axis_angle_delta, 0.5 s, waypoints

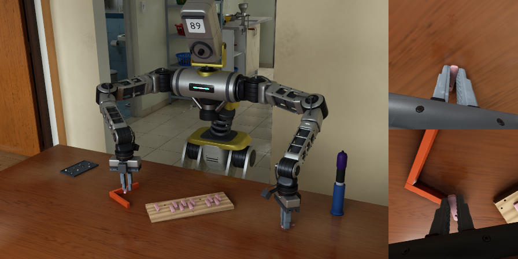R 507 -126 62, -1 0 -100, -34 94 0, 12. L 429 473 12, 0 0 -100, -78 -63 1, 12. Base. Camera 1757 828 829, -84 -44 -33, -46 89 -2

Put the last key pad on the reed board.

right position: -0.4 11.8 -0.8; rotation: 0.02 -0.02 1.00 17.0; gripper: 1.0
left position: 0.0 0.0 0.0; gripper: 1.0
base: 0.0 0.0 0.0
